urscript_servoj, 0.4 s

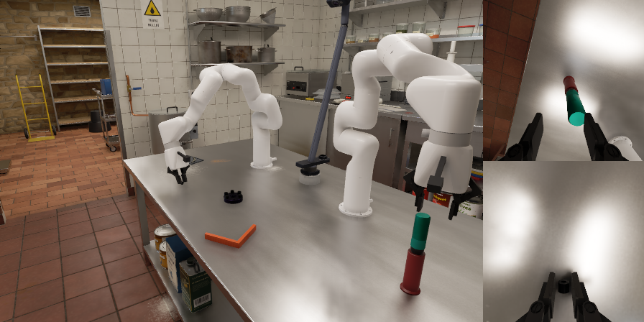R joints 16 28 -23 117 39 52 -138, 545 -313 34, -9 35 -93, 97 25 0, 23. L joints 2 0 -62 112 1 68 -39, 303 737 254, 0 0 -100, 34 -94 0, 56. Camera 1022 1076 584, -48 -82 -31, -86 51 -2
servoj([0.2797, 0.4822, -0.3951, 2.0350, 0.6872, 0.9129, -2.4066]) # right
rq_move(190) # right
servoj([0.0392, 0.0075, -1.0739, 1.9612, 0.0105, 1.1807, -0.6890]) # left
rq_move(93) # left

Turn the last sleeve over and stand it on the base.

servoj([0.0430, 0.6234, -0.3142, 1.8534, 0.8324, 1.2395, -2.5818]) # right
servoj([0.0392, 0.0066, -1.0739, 1.9616, 0.0101, 1.1802, -0.6888]) # left
